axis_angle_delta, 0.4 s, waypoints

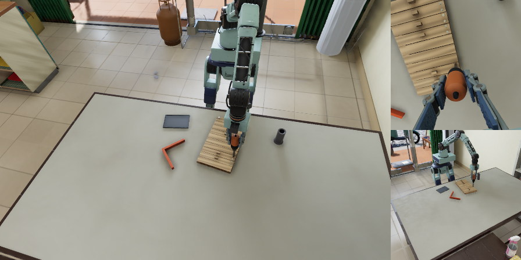R 610 105 154, 0 1 -100, 14 99 1, 37. Base. Camera 1201 130 1025, -57 -20 -80, -23 97 -8

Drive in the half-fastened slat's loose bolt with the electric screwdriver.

position: 0.1 0.9 0.2; rotation: -1.00 0.04 -0.01 2.7; gripper: 2.7
